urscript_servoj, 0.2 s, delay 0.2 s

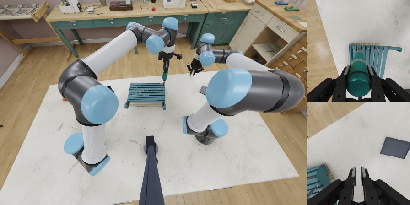R joints -15 -3 115 112 90 13, 518 -400 200, 1 0 -100, -46 -89 -1, 12. L joints 43 30 58 88 90 125, 486 -156 303, 0 0 -100, -99 14 0, 39. Camera -94 -7 847, 49 -6 -87, -11 -99 0
servoj([-0.2544, -0.0597, 2.0150, 1.9567, 1.5656, 0.2209]) # right
rq_move(218) # right
servoj([0.7459, 0.5222, 1.0180, 1.5407, 1.5706, 2.1736]) # left
rq_move(139) # left

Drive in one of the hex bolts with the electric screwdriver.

servoj([0.7467, 0.5240, 1.0200, 1.5422, 1.5726, 2.1743]) # left
rq_move(169) # left
